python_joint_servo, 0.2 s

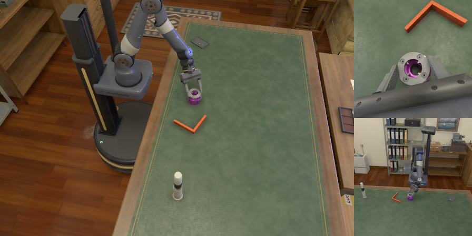R joints -9 33 114 -71 36 -55, 465 -60 72, 36 -51 -78, -82 -58 0, 67. Torso joints 430. Base. Camera 552 -1080 1205, -11 58 -80, 98 19 0
arm.servo_j([-0.163, 0.574, 1.997, -1.243, 0.632, -0.960])
arm.gripper.move(0.067)
torso.move(0.430)
base.move(0.000, 0.000, 0.000)

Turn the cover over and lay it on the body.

arm.servo_j([-0.163, 0.579, 1.997, -1.249, 0.634, -0.953])
arm.gripper.move(0.057)
